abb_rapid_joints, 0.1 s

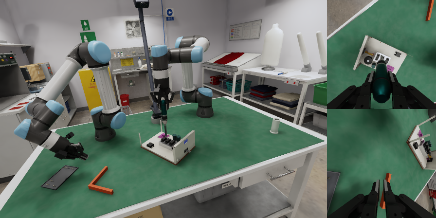R joints -49 3 125 95 72 -40, 411 -499 864, -11 59 -80, 28 79 55, 8. L joints 39 11 85 97 90 6, 419 -47 1061, 1 -1 -100, -55 -84 1, 30. Camera 1167 -250 1360, -89 24 -38, 29 95 -8
T_ROB_R: MoveAbsJ [-48.5,2.8,124.6,94.7,71.6,-39.8], vmax, fine, tool0;
T_ROB_R: g_MoveTo 8.0;
T_ROB_L: MoveAbsJ [39.1,10.8,85.3,97.0,89.7,6.0], vmax, fine, tool0;
T_ROB_L: g_MoveTo 29.8;

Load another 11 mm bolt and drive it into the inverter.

T_ROB_R: MoveAbsJ [-48.9,2.3,124.9,98.0,73.6,-47.6], vmax, fine, tool0;
T_ROB_R: g_MoveTo 9.0;
T_ROB_L: MoveAbsJ [37.9,9.5,89.0,99.3,90.0,4.7], vmax, fine, tool0;
T_ROB_L: g_MoveTo 19.9;
